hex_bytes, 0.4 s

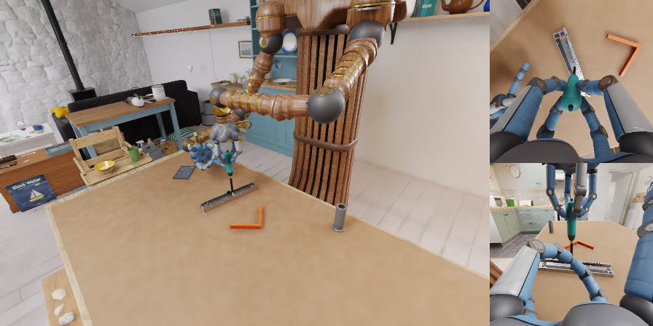R -203 577 1074, 64 0 -77, -54 71 -45, 4, tips 0 -12 163, 146 0 157, 0 12 162, -146 0 158. L -112 507 964, 1 100 7, 82 3 -57, 28, tips 0 25 178, 23 0 178, -1 -23 178, -26 1 177. Base. Camera 737, -4 49 87, 100 7 0

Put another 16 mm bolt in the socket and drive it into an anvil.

800800800800800800FB08008008008008008008008008008008008007F780782A800800800EE5800800800800800800800800800800800800800800800
